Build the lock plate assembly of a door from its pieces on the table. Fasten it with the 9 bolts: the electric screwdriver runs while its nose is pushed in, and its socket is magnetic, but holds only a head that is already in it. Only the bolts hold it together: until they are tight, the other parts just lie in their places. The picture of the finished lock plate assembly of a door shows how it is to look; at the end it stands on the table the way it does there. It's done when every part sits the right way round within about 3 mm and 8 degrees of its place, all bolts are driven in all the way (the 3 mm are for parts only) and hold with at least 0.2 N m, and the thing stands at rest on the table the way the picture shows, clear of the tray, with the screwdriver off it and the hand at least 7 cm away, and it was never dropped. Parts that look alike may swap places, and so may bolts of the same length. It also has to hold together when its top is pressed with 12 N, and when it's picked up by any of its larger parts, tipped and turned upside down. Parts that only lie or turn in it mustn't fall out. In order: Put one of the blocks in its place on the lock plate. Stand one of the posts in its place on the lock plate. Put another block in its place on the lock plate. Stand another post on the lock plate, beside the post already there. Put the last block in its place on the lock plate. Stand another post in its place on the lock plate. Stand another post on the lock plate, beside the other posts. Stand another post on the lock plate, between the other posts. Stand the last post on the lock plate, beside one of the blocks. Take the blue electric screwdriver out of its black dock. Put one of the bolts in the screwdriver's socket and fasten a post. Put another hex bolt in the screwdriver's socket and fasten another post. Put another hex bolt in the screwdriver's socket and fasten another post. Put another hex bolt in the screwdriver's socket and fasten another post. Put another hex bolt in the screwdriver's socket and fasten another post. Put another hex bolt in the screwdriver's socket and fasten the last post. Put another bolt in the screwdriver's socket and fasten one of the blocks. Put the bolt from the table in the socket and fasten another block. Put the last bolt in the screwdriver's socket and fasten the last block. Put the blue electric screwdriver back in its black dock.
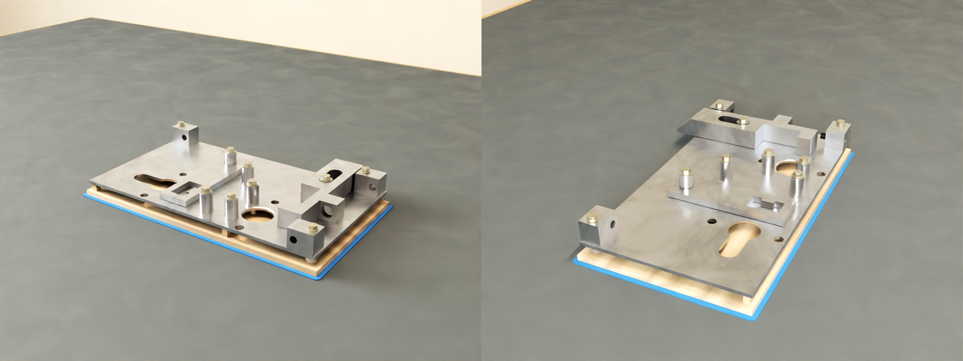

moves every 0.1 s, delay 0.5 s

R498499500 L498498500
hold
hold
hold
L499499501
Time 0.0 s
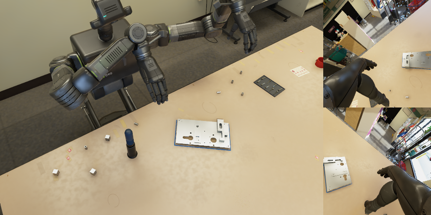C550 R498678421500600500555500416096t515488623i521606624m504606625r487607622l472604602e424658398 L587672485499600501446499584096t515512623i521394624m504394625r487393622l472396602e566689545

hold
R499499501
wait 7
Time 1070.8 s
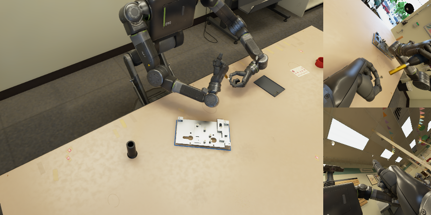C550 R566700500467467589577436505000t567594579i521534570m505529565r489525561l473539574e498729496 L595748505401513500496467594000t518462606i519448608m507456569r490459561l478460556e617723601

L498498500
hold
hold
hold
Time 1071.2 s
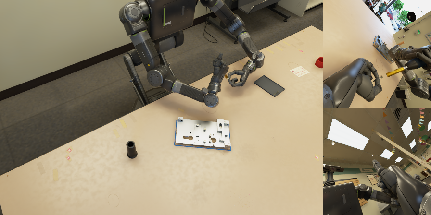C550 R566700500467467589577436505000t567594579i521534570m505529565r489525561l473539574e498729496 L592745504401510493490465593000t518462606i519448608m507456569r490459561l478460556e616724605

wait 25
L499497500499500500500
L498496499
L497494498498500500500
L497494498498499500500
L498495499
hold
L498497500
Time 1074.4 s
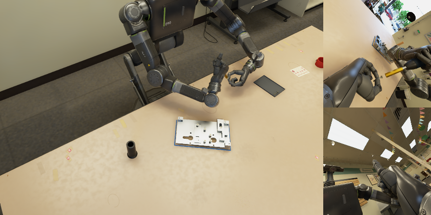C550 R566700500467467589577436505000t567594579i521534570m505529565r489525561l473539574e498729496 L592745504401509493490466594000t518462606i519448608m507456569r490459561l478460556e616725605

hold
L498498500
L497498499
hold
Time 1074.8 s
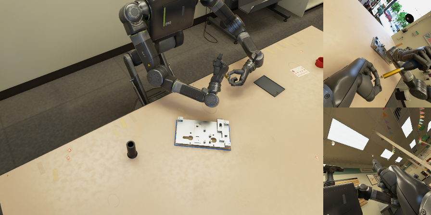C550 R566700500467467589577436505000t567594579i521534570m505529565r489525561l473539574e498729496 L591743503401509492489468594000t518462606i519448608m507456569r490459561l478460556e616725605

L496498500
L496498500
L496498500
L496498500i500502499
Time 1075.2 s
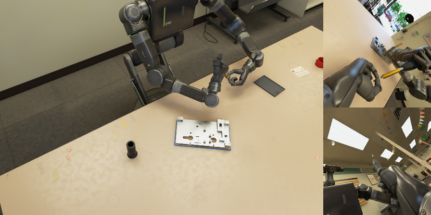C550 R566700500467467589577436505000t567594579i521534570m505529565r489525561l473539574e498729496 L591743503401509492489468594000t518462606i519448608m507456569r490459561l478460556e616725605

hold
L497498500500501497500
L497497500500502494500
L498496500501503492500
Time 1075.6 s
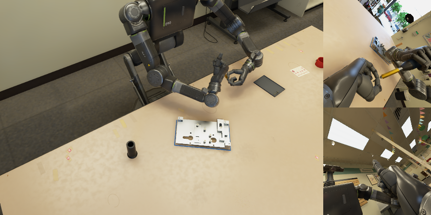C550 R566700500467467589577436505000t567594579i521534570m505529565r489525561l473539574e498729496 L590742503401509492489468594000t518462606i519448608m507456569r490459561l478460556e616725605

L500496500501503492500
L501496500501503492500
L501496499501503493500
L500496499501502495500
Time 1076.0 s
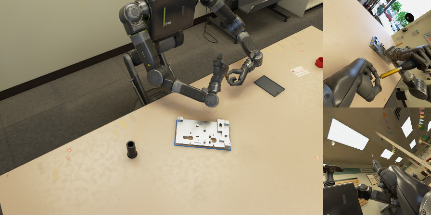C550 R566700500467467589577436505000t567594579i521534570m505529565r489525561l473539574e498729496 L589742503401513493489468594000t518462606i519448608m507456569r490459561l478460556e616724605

L499497500501502497500
L498498500502505500500
L499499499504508502500
R499499500 L499500499505510504500
